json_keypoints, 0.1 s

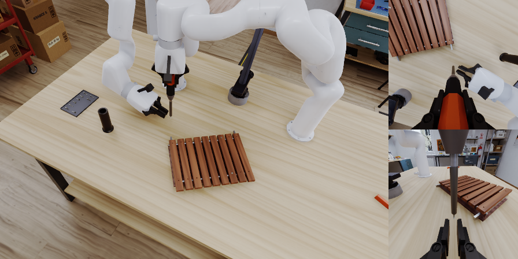R 327 -251 82, 0 96 -29, 100 -1 -1, 13. L 328 -207 277, 0 1 -100, 40 -92 -1, 31. Camera 958 134 887, -59 -21 -78, -42 90 8
{"right": {"points": [326.5, -365.7, 116.3, 310.4, -250.5, 82.2, 343.3, -250.7, 81.9]}, "left": {"points": [328.1, -208.0, 397.3, 338.0, -229.9, 277.1, 317.7, -183.6, 277.6]}}

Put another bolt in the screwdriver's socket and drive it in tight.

{"right": {"points": [319.6, -396.9, 126.5, 304.4, -282.5, 89.1, 339.8, -285.4, 83.0]}, "left": {"points": [329.1, -201.9, 408.2, 332.8, -210.0, 288.1, 324.7, -191.7, 288.3]}}
